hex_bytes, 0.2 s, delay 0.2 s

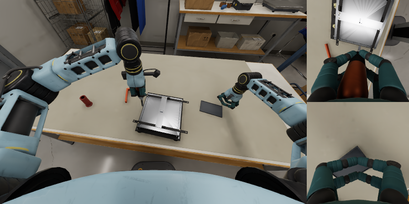R 473 570 378, 0 100 -1, 53 -1 -85, 0, tips 19 -5 108, 19 5 108, -19 5 108, -19 -5 108. L -63 363 307, 3 100 7, 0 7 -100, 4, tips 21 10 128, 19 -10 129, -19 -2 129, -19 8 130. Base. Head 0 55. Camera 629, 0 82 57, 100 0 0

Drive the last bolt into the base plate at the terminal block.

7F98007FA800800800FF28008008008008008008008008008008008007FD8057FE800800800FF880080080080080080080080080080080080081E8D5804800800
